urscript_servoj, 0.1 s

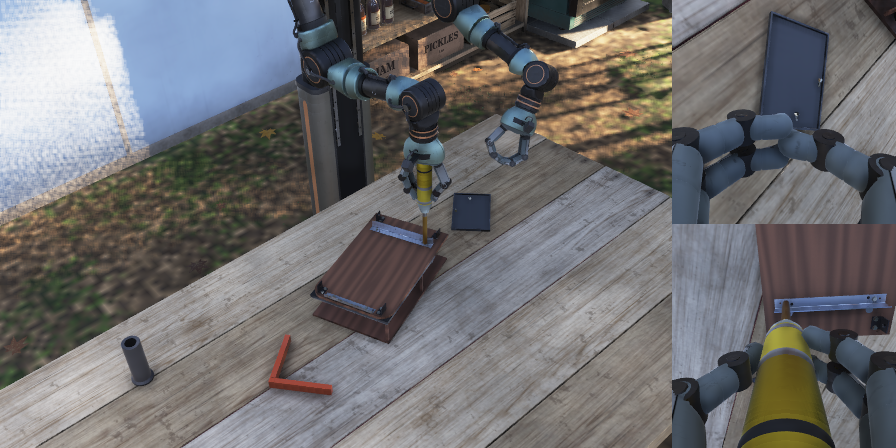R joints 15 -3 86 -2 -100 159, 501 -216 984, 1 1 -100, -93 -36 -1, 23, tips 0 -21 145, 12 20 146, -12 19 146. L joints 6 0 69 35 -78 43, 430 106 869, 0 -56 -83, -62 -65 44, 0, tips 0 5 129, 12 -3 129, -12 -4 130. Torso joints 943. Base. Camera 1500 -1147 2012, -64 44 -63, 62 78 -8
servoj([0.2564, -0.0490, 1.5010, -0.0364, -1.7444, 2.7759]) # right
rq_move(208) # right
set_thumb([0.000, -0.021, 0.145]) # right
set_index([0.012, 0.020, 0.146]) # right
set_middle([-0.012, 0.019, 0.146]) # right
servoj([0.0982, -0.0013, 1.2088, 0.6089, -1.3530, 0.7495]) # left
rq_move(255) # left
set_thumb([0.000, 0.005, 0.129]) # left
set_index([0.012, -0.003, 0.129]) # left
set_middle([-0.012, -0.004, 0.130]) # left
set_torso([0.943])
set_base([0.000, 0.000, 0.0000])

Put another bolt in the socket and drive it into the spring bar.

servoj([0.2575, -0.0492, 1.4932, -0.0363, -1.7386, 2.7761]) # right
rq_move(237) # right
set_thumb([0.000, 0.007, 0.132]) # right
set_index([0.012, -0.001, 0.138]) # right
set_middle([-0.012, 0.000, 0.139]) # right
set_thumb([0.000, 0.004, 0.128]) # left
set_index([0.012, -0.004, 0.129]) # left
set_middle([-0.012, -0.003, 0.130]) # left
set_base([0.000, 0.000, 0.0002])
